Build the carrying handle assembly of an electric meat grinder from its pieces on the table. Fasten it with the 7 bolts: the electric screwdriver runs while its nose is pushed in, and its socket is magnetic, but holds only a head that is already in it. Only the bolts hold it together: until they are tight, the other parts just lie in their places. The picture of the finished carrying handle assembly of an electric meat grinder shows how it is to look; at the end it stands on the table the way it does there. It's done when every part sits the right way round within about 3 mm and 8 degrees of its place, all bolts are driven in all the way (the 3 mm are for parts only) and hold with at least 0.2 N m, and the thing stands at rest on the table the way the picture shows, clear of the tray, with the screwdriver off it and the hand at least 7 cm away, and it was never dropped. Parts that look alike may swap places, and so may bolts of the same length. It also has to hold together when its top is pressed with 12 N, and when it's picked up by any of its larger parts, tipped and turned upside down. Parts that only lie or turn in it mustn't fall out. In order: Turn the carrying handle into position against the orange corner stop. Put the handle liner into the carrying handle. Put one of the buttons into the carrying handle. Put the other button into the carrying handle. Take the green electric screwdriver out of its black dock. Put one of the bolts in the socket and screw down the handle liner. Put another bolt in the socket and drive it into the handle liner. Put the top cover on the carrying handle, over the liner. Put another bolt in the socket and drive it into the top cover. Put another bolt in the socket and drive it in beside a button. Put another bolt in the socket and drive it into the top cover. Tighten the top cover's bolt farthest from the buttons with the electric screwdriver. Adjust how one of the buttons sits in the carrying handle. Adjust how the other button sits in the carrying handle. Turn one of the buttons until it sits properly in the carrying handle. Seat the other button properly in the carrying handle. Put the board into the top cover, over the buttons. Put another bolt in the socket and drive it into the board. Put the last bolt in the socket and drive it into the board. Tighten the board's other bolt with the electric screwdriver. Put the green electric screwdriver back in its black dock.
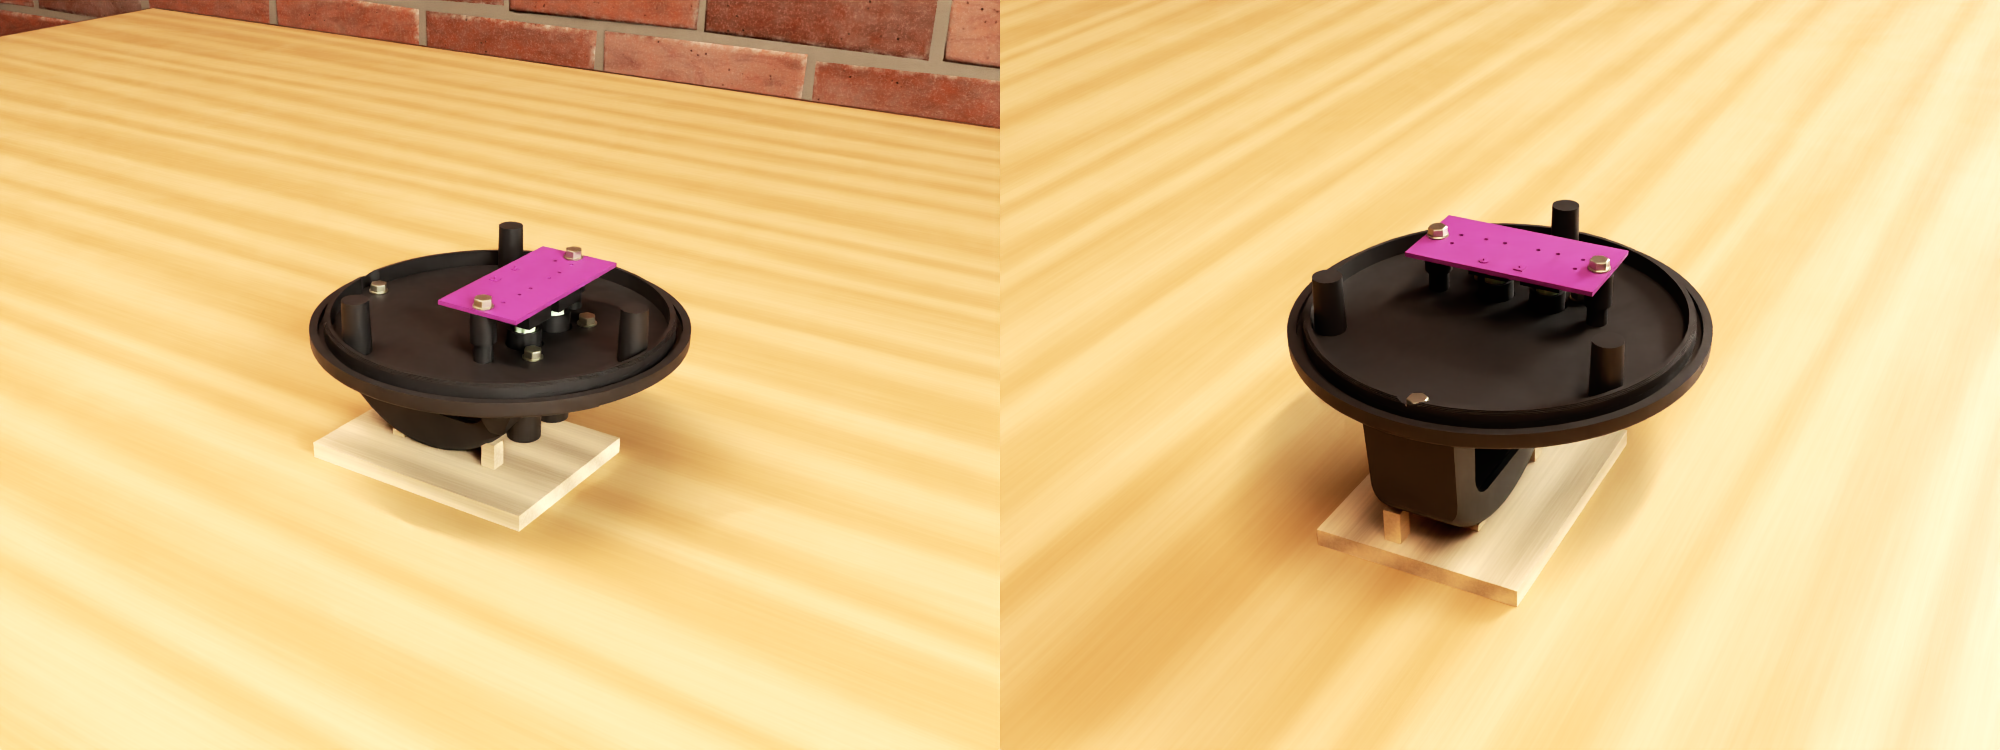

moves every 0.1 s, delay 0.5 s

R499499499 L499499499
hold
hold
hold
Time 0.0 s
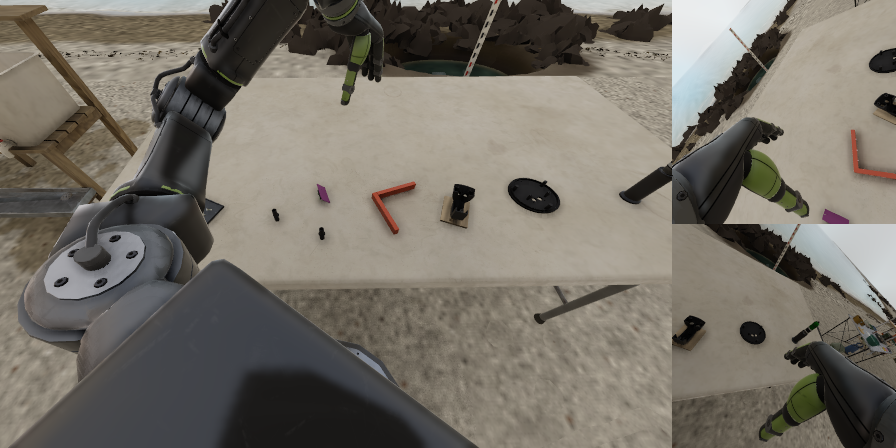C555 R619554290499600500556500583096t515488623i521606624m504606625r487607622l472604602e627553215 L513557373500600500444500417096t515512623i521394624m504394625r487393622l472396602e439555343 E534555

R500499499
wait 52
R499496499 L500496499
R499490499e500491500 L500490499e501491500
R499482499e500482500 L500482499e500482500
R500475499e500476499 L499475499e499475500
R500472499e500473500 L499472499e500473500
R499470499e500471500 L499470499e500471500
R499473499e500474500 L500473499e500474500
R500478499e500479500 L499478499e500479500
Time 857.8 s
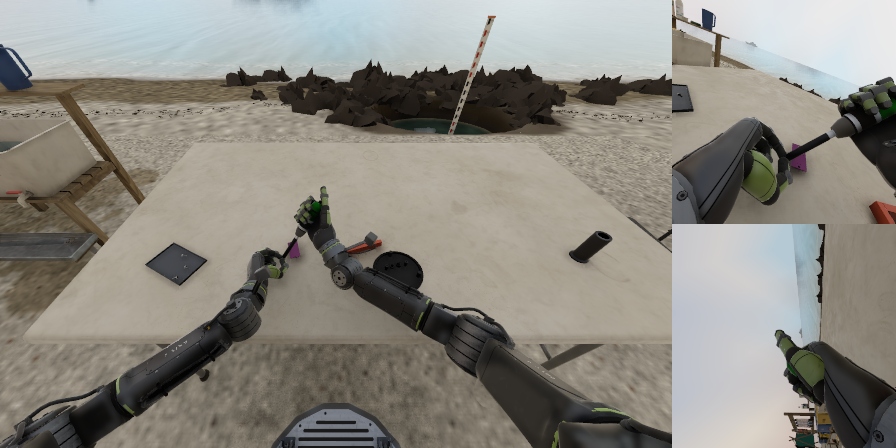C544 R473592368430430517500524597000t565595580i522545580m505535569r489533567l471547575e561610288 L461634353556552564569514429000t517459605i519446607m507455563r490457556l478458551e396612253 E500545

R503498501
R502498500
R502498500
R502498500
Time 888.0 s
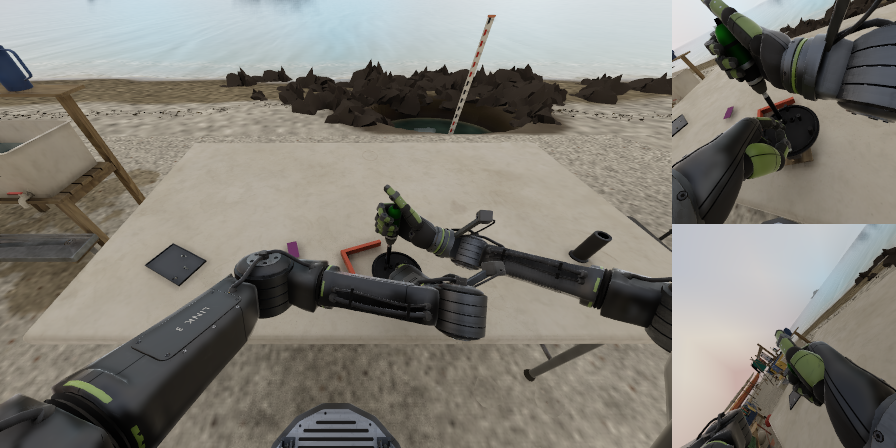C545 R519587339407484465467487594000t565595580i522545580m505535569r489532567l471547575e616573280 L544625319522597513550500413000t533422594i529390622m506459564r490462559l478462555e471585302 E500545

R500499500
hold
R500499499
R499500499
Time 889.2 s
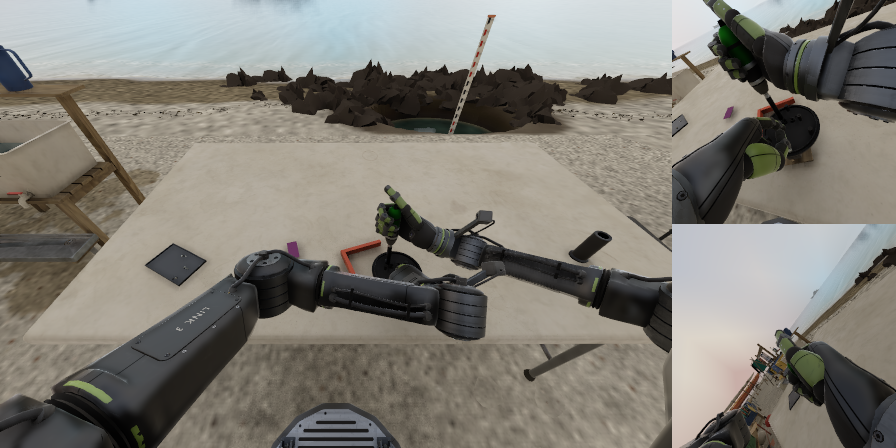C545 R520588339408484465467487594000t565595580i522545580m505535569r489532567l471547575e616573280 L544625319522597513550500413000t533422594i529390622m506459564r490462559l478462555e471585302 E500545

hold
hold
hold
hold
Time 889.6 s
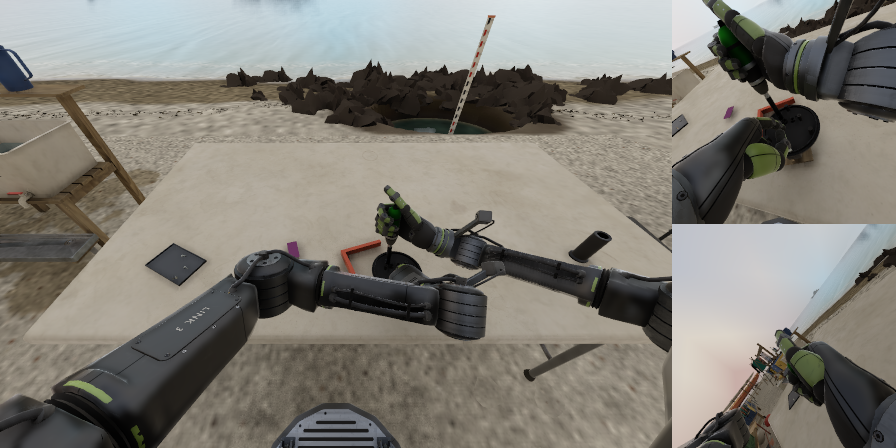C545 R520588340407485465467487594000t565595580i522545580m505535569r489532567l471547575e616573281 L544625319522597513550500413000t533422594i529390622m506459564r490462559l478462555e471585302 E500545

hold
hold
R499499499
R499497499
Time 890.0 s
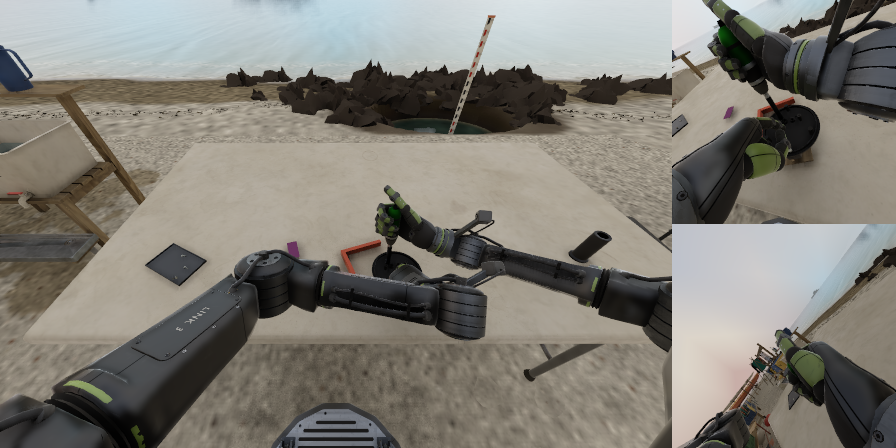C545 R520588340407485465467487594000t565595580i522545580m505535569r489532567l471547575e616573281 L544625319522597513550500413000t533422594i529390622m506459564r490462559l478462555e471585302 E500545

R499496498
R498496498
hold
R498498498
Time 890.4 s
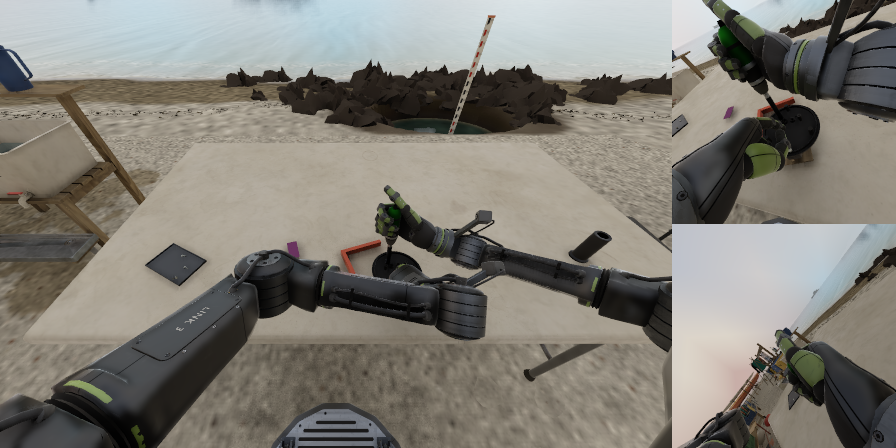C545 R520588340407485465467487594000t565595580i522545580m505535569r489532567l471547575e616573281 L544625319522597513550500413000t533422594i529390622m506459564r490462559l478462555e471585302 E500545

hold
R499499498
R499500499
R499501499
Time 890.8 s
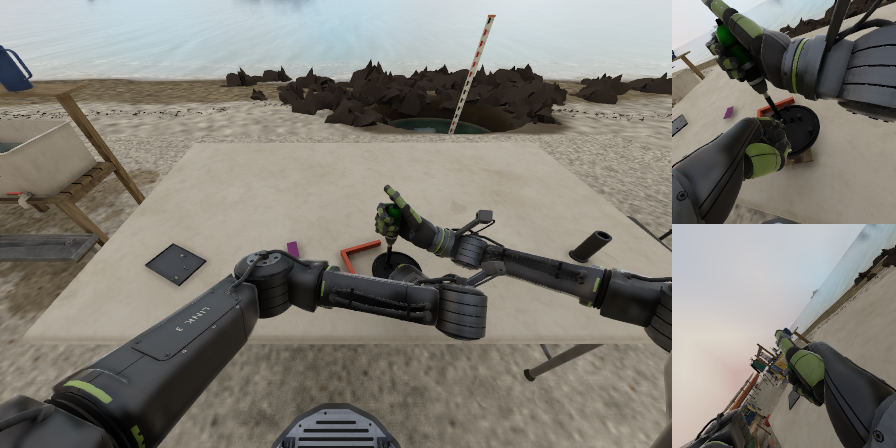C545 R519587339407484466467487594000t565595580i522545580m505535569r489532567l471547575e616573280 L544625319522597513550500413000t533422594i529390622m506459564r490462559l478462555e471585302 E500545

hold
hold
R499500499
hold
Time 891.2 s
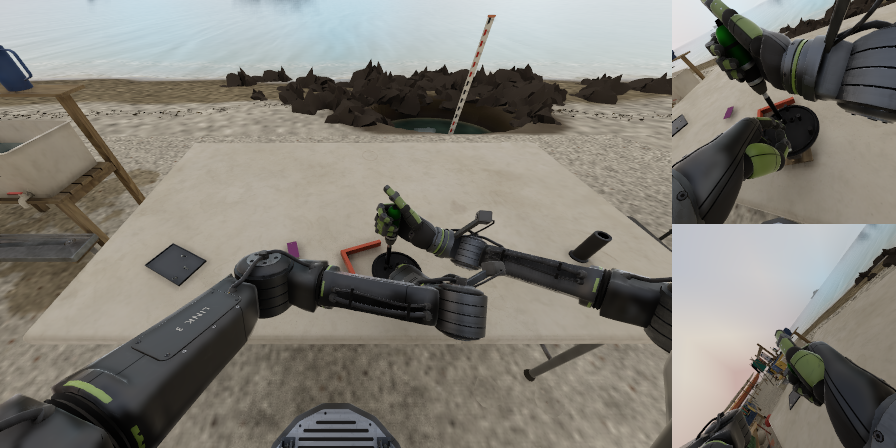C545 R519588339407484465467487594000t565595580i522545580m505535569r489532567l471547575e616573280 L544625319522597513550500413000t533422594i529390622m506459564r490462559l478462555e471585302 E500545

hold
hold
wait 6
R500498499
R499496499
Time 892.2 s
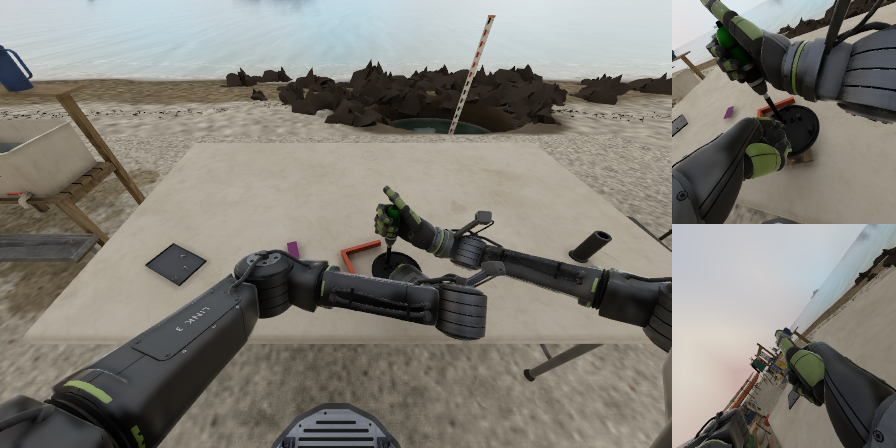C545 R519588339407485465467487594000t565595580i522545580m505535569r489532567l471547575e616573281 L544625319522597513550500413000t533422594i529390622m506459564r490462559l478462555e471585302 E500545

R499495499
hold
hold
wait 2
R499500499
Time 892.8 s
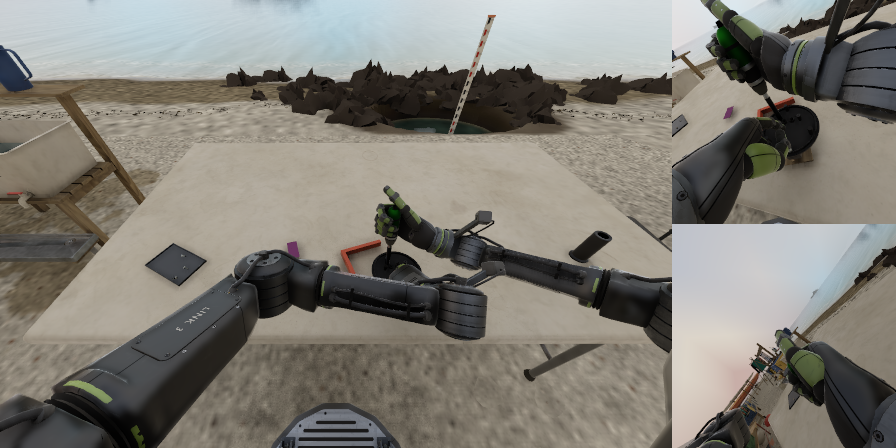C545 R519588339407485465467487594000t565595580i522545580m505535569r489532567l471547575e616573280 L544625319522597513550500413000t533422594i529390622m506459564r490462559l478462555e471585302 E500545

hold
R498501499
hold
hold
hold
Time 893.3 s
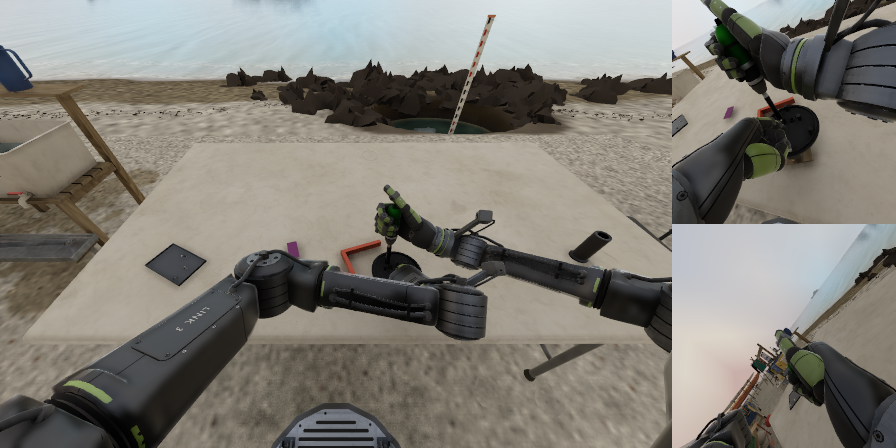C545 R519587339407484465467487594000t565595580i522545580m505535569r489532567l471547575e616573280 L544625319522597513550500413000t533422594i529390622m506459564r490462559l478462555e471585302 E500545

hold
hold
hold
hold
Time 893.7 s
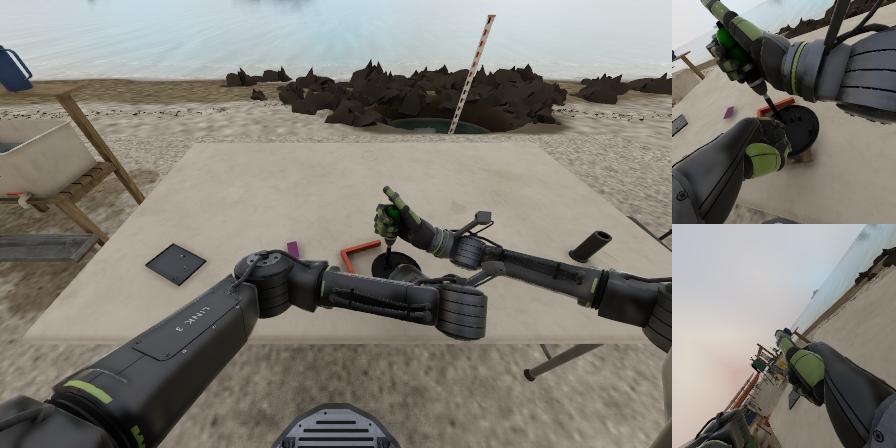C545 R519588339407485465467487594000t565595580i522545580m505535569r489532567l471547575e616574280 L544625319522597513550500413000t533422594i529390622m506459564r490462559l478462555e471585302 E500545

Rm500502501r500502501
R499500498
Rm500500498r500501498
hold
R499500499
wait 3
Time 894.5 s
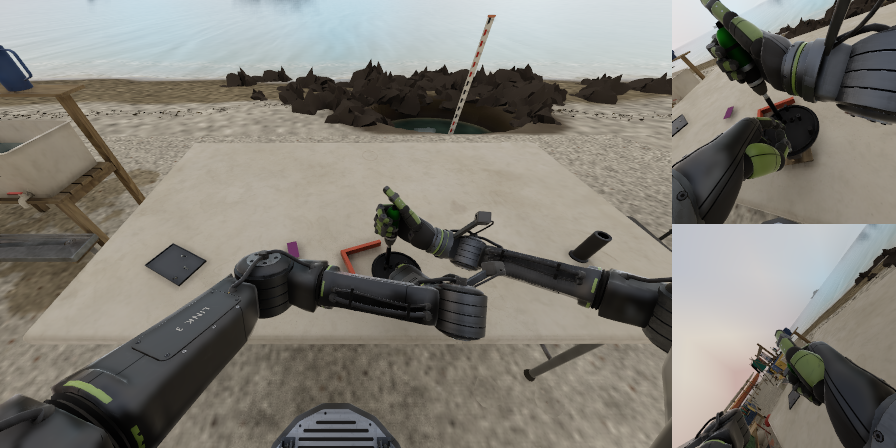C545 R519588339407485465467487594000t565595580i522545581m505536570r489533568l471547575e616574280 L544625319522597513550500413000t533422594i529390622m506459564r490462559l478462555e471585302 E500545

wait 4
L496499498
L490498497
L483498496
L479498495
L478499494
R499501499 L481500494
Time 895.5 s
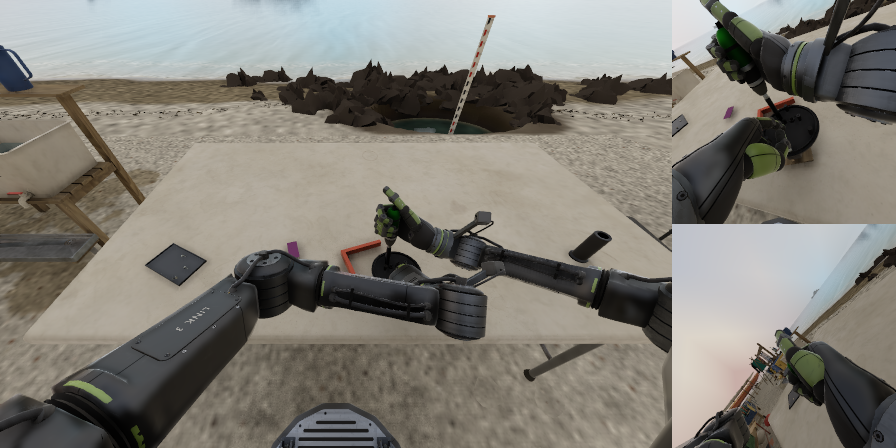C545 R519588339407485465467487593000t565595580i522545580m505535569r489533567l471547575e616574281 L544625319522597513550500413000t533422594i529390622m506459564r490462559l478462555e470585302 E500545

R499502499 L487502495e490499503
L493505497
R499502499 L497506499
L499507499
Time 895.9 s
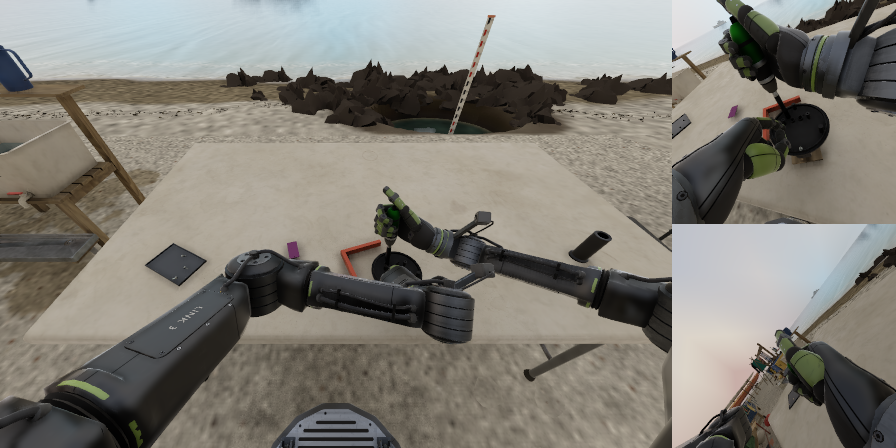C545 R519588339407485465467487593000t565595580i522545580m505535569r489533567l471547575e616574281 L537625317522597513550500413000t533422594i529390622m506459564r490462559l478462555e463587304 E500545

R498502499 L499505500
hold
R499502499
L499499499
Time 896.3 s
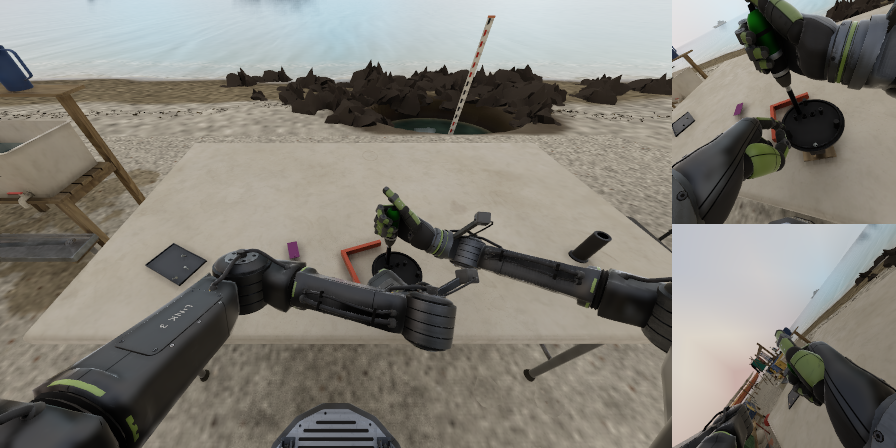C545 R519589339407485465467487593000t565595580i522545580m505535569r489533567l471547575e616574281 L532626316522597513550500413000t533422594i529390622m506459564r490462559l478462555e460587304 E500545

hold
hold
hold
hold
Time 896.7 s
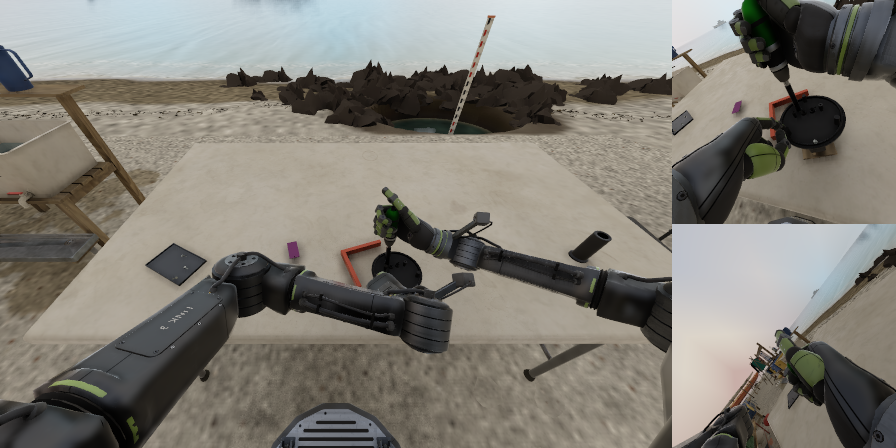C545 R519589339407486465467487593000t565595580i522545580m505535569r489533567l471547575e616574281 L532628316522597513550500413000t533422594i529390622m506459564r490462559l478462555e460588304 E500545

hold
hold
R499501499t495503500r499502497
Rt498501500
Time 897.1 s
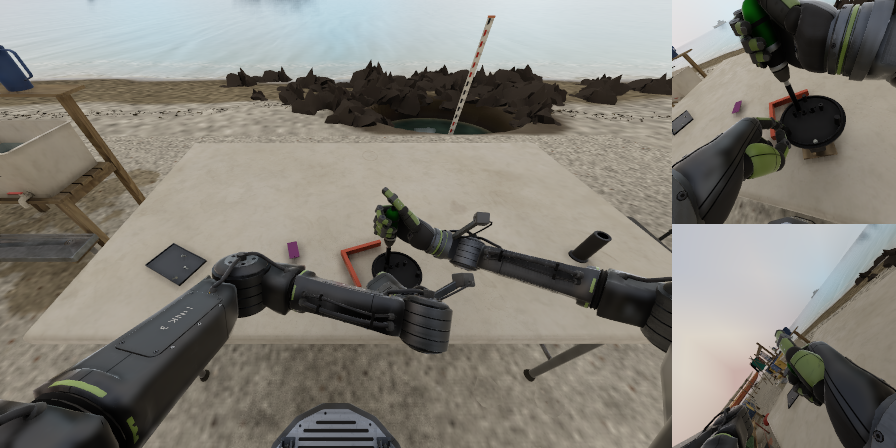C545 R519589339407486465467487593000t565595580i522545580m505535569r489532567l471547575e616574281 L532628316522597513550500413000t533422594i529390622m506459564r490462559l478462555e460588304 E500545

Rt499500500
R499501499
hold
R500501499
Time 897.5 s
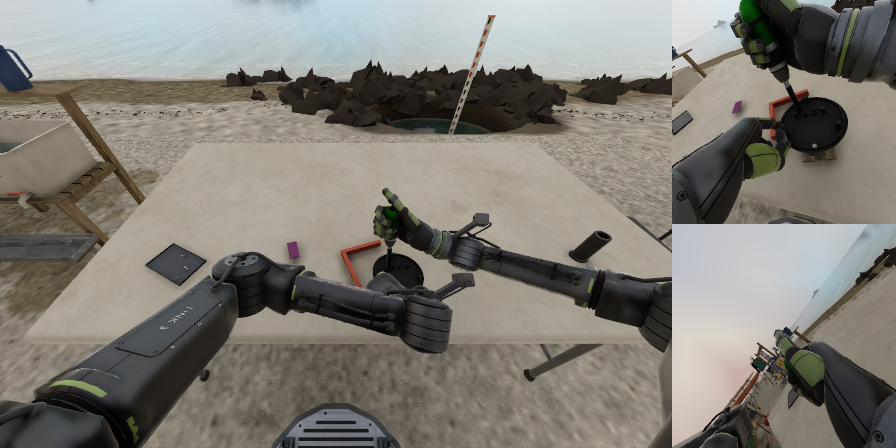C545 R519589339408485465467487593000t565595580i522545580m505535569r489533566l471547575e616574281 L532628316522597513550500413000t533422594i529390622m506459564r490462559l478462555e460588304 E500545

hold
hold
R499501500
hold
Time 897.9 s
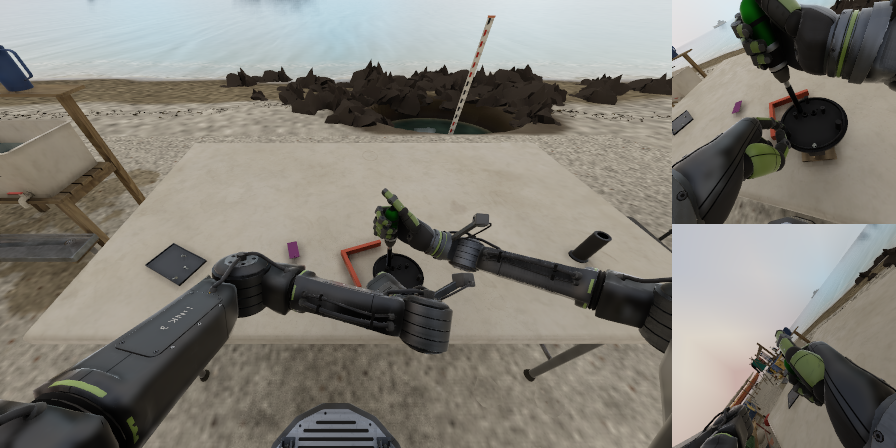C545 R519590339407485465467487593000t564595580i522545580m505535569r489533566l471547575e616574281 L532628316522597513550500413000t533422594i529390622m506459564r490462559l478462555e460588304 E500545

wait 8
R500501499
hold
R499502499
hold
hold
R499502500
hold
hold
hold
